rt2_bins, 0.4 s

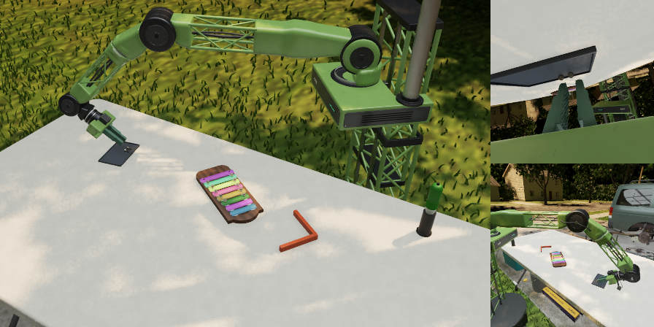R 910 -116 30, -72 40 -58, -48 -88 0, 14. Base. Camera 732 1566 1123, -14 -80 -59, -99 17 1

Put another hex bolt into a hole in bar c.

0 125 129 126 128 128 129 220 128 128 128
